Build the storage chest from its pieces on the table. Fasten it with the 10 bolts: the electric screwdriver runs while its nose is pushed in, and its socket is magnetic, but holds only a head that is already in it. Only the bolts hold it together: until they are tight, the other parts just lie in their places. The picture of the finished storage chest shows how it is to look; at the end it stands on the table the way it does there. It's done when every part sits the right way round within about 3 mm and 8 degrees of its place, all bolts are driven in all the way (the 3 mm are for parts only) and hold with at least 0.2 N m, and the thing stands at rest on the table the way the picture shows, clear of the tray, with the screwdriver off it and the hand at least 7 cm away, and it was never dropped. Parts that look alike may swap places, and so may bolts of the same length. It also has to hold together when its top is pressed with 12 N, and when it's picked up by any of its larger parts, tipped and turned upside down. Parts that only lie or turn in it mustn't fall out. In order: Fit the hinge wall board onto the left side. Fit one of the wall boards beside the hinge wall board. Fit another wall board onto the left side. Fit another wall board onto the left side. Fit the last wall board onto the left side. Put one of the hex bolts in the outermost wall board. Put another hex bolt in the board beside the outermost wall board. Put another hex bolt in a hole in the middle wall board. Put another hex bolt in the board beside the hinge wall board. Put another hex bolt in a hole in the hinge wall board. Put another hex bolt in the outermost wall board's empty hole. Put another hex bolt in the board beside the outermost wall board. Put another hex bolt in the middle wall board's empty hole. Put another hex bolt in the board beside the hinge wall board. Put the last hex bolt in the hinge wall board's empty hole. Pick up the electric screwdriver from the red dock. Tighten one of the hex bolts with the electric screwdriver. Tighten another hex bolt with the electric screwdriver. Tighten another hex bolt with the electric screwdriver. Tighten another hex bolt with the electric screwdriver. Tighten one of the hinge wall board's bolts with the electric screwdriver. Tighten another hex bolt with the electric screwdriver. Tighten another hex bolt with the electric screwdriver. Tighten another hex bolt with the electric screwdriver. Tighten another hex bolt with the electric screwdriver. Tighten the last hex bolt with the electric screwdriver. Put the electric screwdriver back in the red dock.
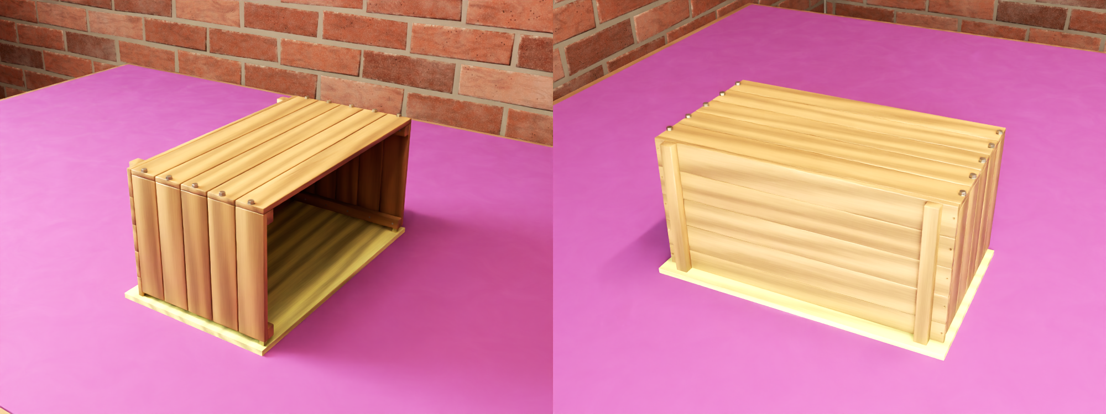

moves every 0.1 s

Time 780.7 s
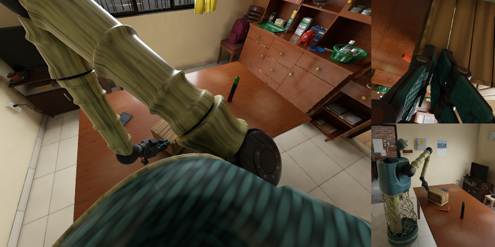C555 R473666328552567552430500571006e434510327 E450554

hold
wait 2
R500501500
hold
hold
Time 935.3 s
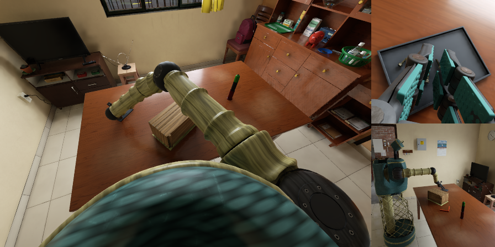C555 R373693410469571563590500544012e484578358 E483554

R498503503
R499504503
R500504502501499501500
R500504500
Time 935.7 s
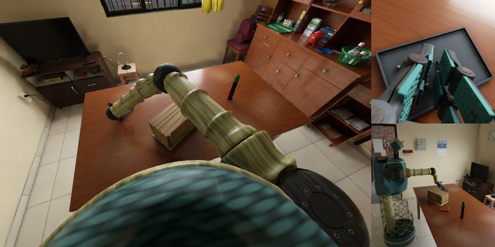C555 R372695411468571563590500544012e484580358 E484554

R500504500500500500500
hold
R500502500
hold
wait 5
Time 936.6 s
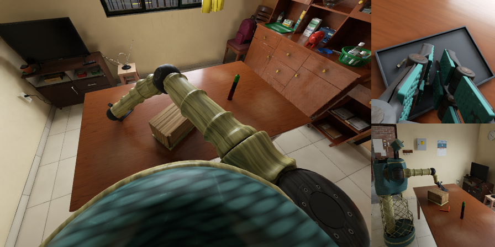C555 R372695411469571563590500544012e483580358 E483554

hold
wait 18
R500502500500500500488
hold
hold
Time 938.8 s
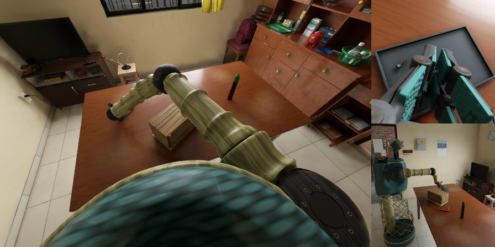C555 R372695411469571563590500544006e483580358 E483554

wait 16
R500501500
R501498500
R502494499499501499500
R505485500497503499500
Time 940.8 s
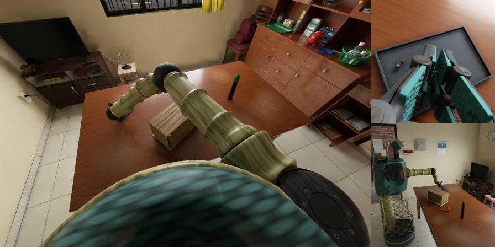C555 R373694411470572563590500543006e484579358 E483554

R509477502495504498500
R516468504493506497500e514473509
R523462505490509496500
R528457506488510496500
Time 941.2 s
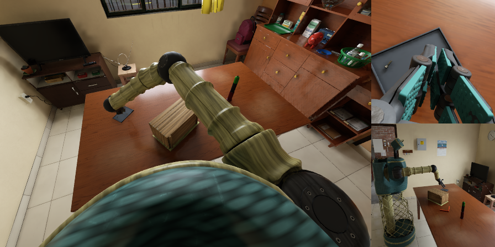C555 R379684412478578558594500535006e489570361 E484554

R531457504487510496500e529470512
R532454505487511496500
R534456506486511496500e532476511
R533456508486511497500
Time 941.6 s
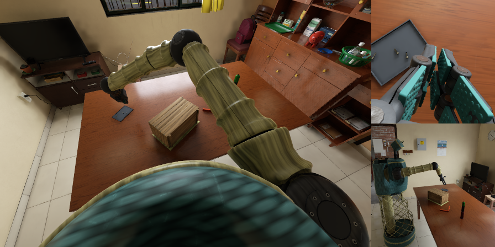C555 R394661415491590543598501518006e502555366 E483554

R533462507486511498500
R534466506486511498500e531487508
R537468506486511498500
R541471507486511499500e537492509
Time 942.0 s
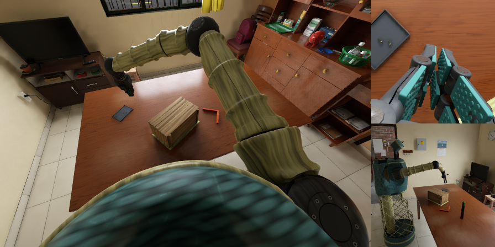C555 R409646418499597526600501502006e516547370 E483554

R544473509487511500500
R548480508486511500500e543497509
R551486507486511501500
R553494505487511501500e549504508
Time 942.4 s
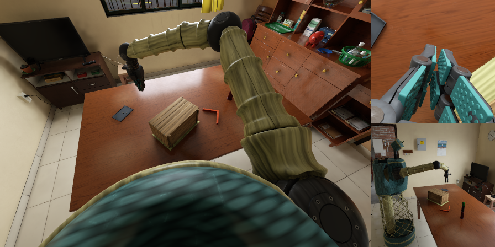C555 R427639421500600509599501488006e534545374 E483554

R554498504487511502500
R553501503487510502500e549510505
R552503503487510503500
R550507503487510503500
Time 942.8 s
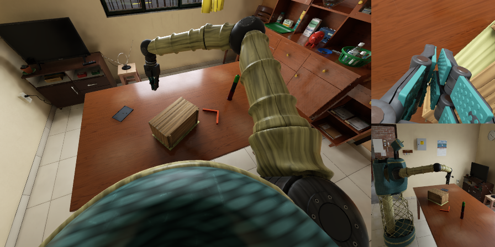C555 R452639423496599489596501471006e555549376 E483554

R551509504487510504500e546516500
R551510504488510504500
R552510503488510505500e548519496
R550511502488510505500
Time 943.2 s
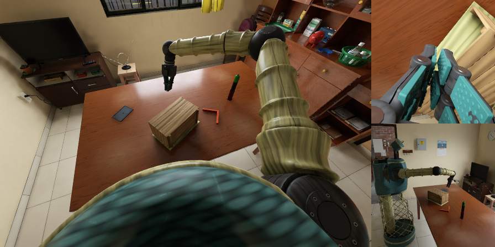C555 R471643424488596475591501459006e576555375 E483554

R548514502489510505500e543521493
R545516502489510505500
R544518503490510506500
R542518502491509506500e537522490
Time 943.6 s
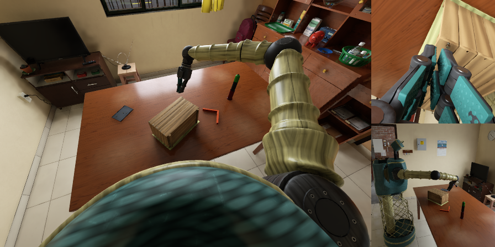C555 R492649425475589463584500445006e593563372 E483554

R540518500492508506500
R533518499493507505500
R524516499495505504500
R514511499497503502500
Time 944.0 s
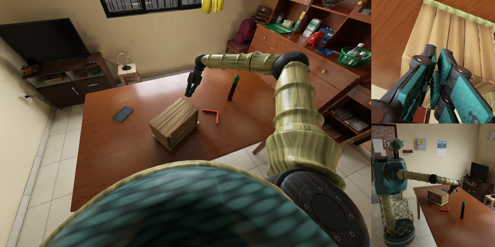C555 R507660426464582456577501437006e605573368 E483554

R507508498498502501500
R503506498e504508498
R501505500
hold
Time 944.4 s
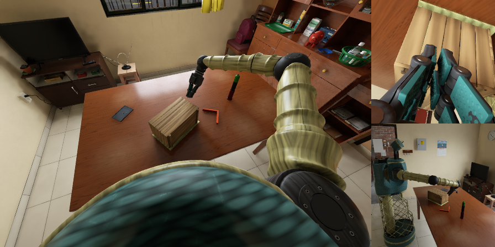C555 R508660425463582456577500436006e607574367 E484554

R499499500
R499500499500501500500
R499500499
hold
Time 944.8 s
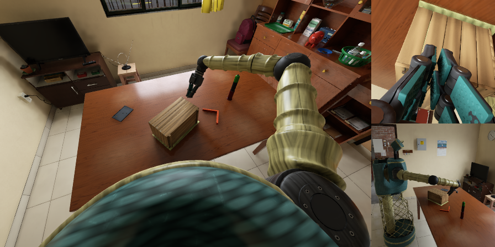C555 R508660425462581456576500435006e607574367 E484554

hold
hold
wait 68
R498500498
R496500496
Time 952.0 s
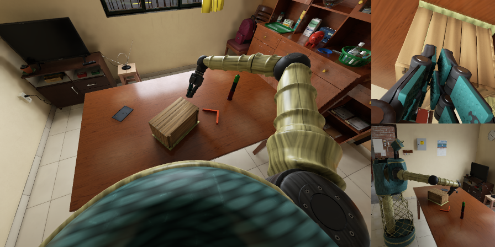C555 R508661425462581456576500435006e607574367 E483554

R493501493
R492501492
R493502493
R495503496
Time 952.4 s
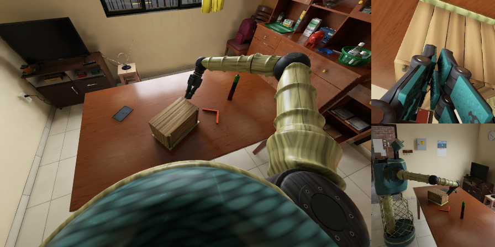C555 R505661422462582456576500435006e607574367 E483554

R497503498
R499502500
R500502500
R500502500
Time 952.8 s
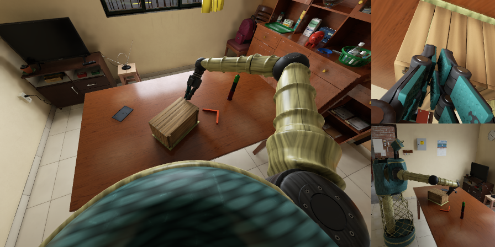C555 R505662422462581456576500435006e606574367 E483554

hold
hold
hold
hold
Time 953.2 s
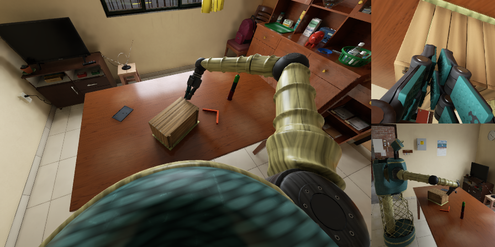C555 R505662422462581456576500435006e606574368 E483554

hold
hold
hold
hold
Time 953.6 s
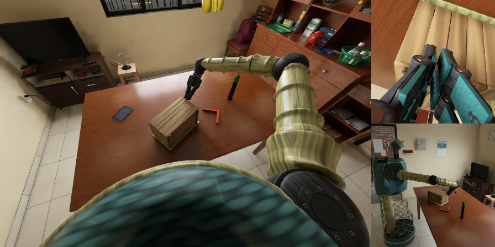C555 R505662422462581456576500435006e606574368 E483554

hold
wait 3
R500501500
R500500500
R500499500500500500500
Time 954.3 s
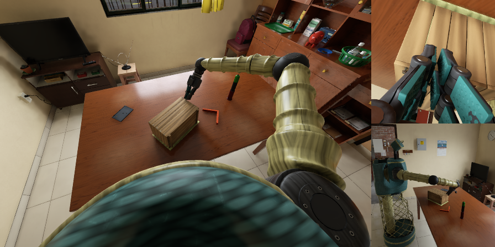C555 R505662422462581456576500435006e606574368 E483554

hold
R500500500
R500501500
R499502499
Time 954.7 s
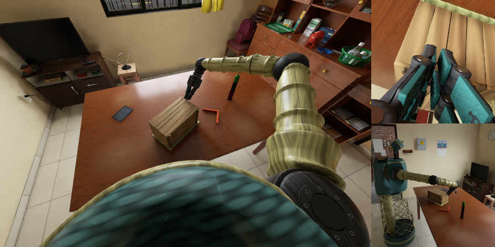C555 R505662422462581456576500435006e606574367 E483554

hold
hold
hold
hold
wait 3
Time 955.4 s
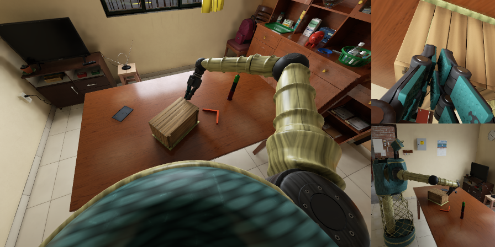C555 R505662422462581456576500435006e606574368 E483554

hold
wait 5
R499500499
R499499499
hold
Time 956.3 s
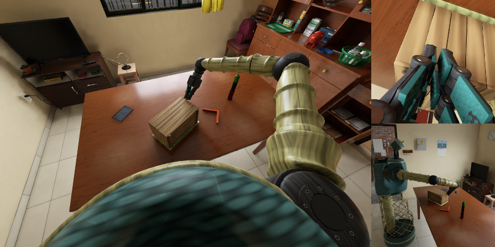C555 R505662422462581456576500435006e606574367 E483554

hold
R499501500
hold
R499502500
hold
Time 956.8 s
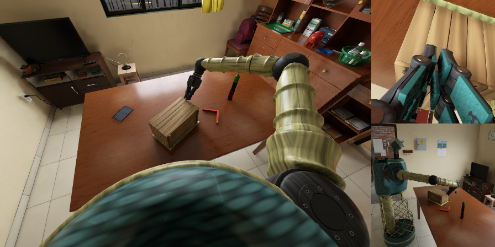C555 R505662422462581455576500435006e606574368 E483554

hold
hold
hold
hold
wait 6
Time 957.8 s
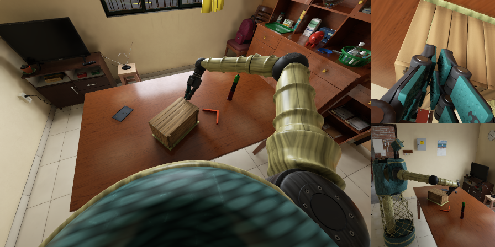C555 R505662422462581455576500435006e606574368 E483554

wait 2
R500501499
R501500499
R501499499
hold
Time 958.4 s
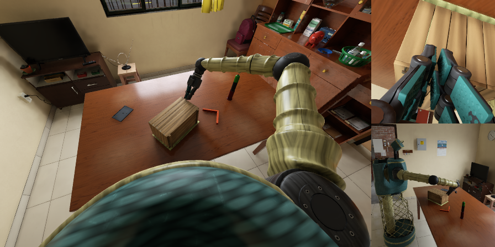C555 R505662422462581456576500435006e606574367 E484554

R500500500
R500501500
R500502500
hold
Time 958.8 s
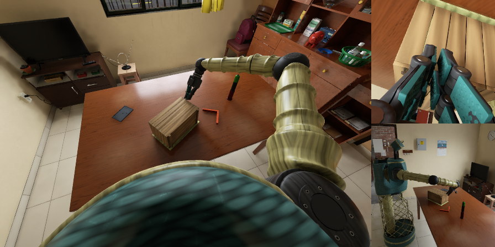C555 R505663422462581456576500435006e606574367 E483554

hold
hold
hold
hold
hold
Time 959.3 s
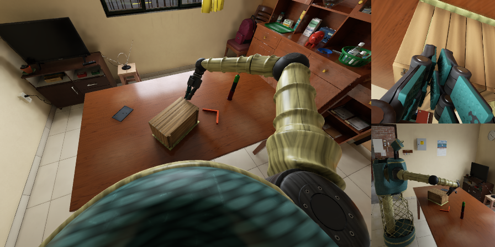C555 R505663422462581456576500435006e606574367 E483554

hold
hold
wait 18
R499500500
R499501499
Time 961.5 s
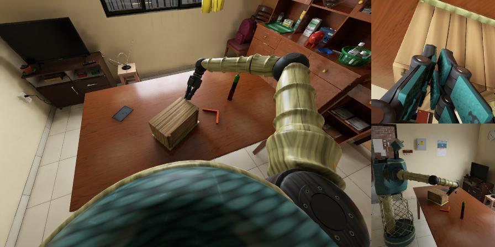C555 R505663422462581456576500435006e606574367 E483554

R499502499
R500502499
R500501499500500500514
R499501500500500500507
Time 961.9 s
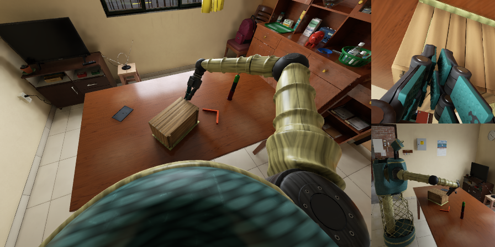C555 R505664422462581456576500435010e606574367 E483554

R499500500
hold
hold
hold
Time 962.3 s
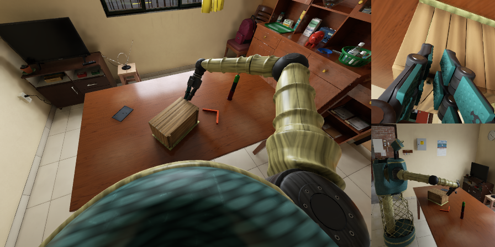C555 R505664422462581456576500435013e606574368 E484554

hold
hold
hold
hold
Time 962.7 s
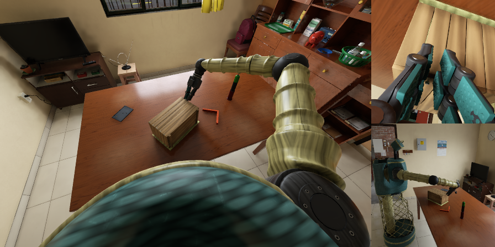C555 R505664422462581456576500435013e606574368 E483554

hold
hold
hold
hold
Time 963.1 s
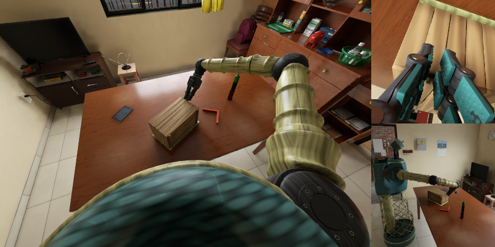C555 R505664422462581456576500435013e606574368 E483554

hold
hold
hold
hold
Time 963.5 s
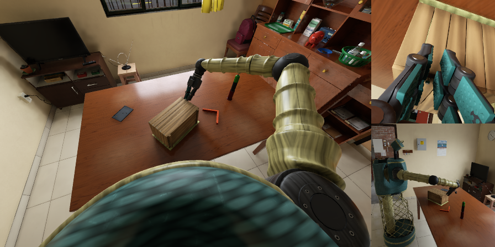C555 R505664422462581456576500435013e606574368 E483554

hold
hold
hold
hold
